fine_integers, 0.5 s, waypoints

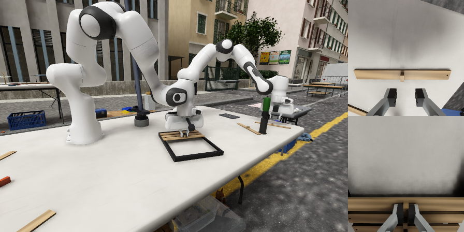R 390 44 41, 0 0 -100, -37 -93 0, 7. L 553 762 63, 0 -1 -100, 97 24 0, 30. Camera 1008 -524 355, -76 61 -25, 62 78 2
38978,4380,4066,-30847,5847,-28,675,55253,76216,6327,19337,24734,-96,2976

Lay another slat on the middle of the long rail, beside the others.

39051,4376,3806,-30825,5981,9,0,55291,76194,6327,19383,24663,-130,2976
